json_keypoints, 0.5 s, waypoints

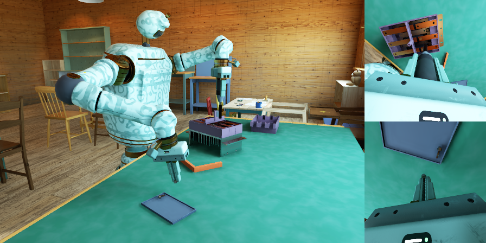R 437 -408 57, 15 14 -98, -98 -10 -16, 4. L 452 43 283, -1 -1 -100, 65 -76 0, 37. Base. Camera 800 -1143 445, -41 88 -23, 91 41 -1
{"right": {"points": [419.8, -424.9, 174.9, 448.9, -407.0, 59.3, 425.8, -409.3, 55.5]}, "left": {"points": [452.6, 43.8, 403.4, 469.8, 21.2, 283.4, 433.3, 64.5, 283.4]}, "base": [0.0, 0.0, 0.000]}

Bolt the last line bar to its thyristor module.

{"right": {"points": [404.4, -362.0, 188.3, 455.8, -311.4, 91.9, 443.5, -323.0, 81.2]}, "left": {"points": [476.3, -42.4, 424.6, 494.3, -58.3, 304.7, 457.1, -29.8, 304.5]}, "base": [0.1, 0.0, 0.000]}
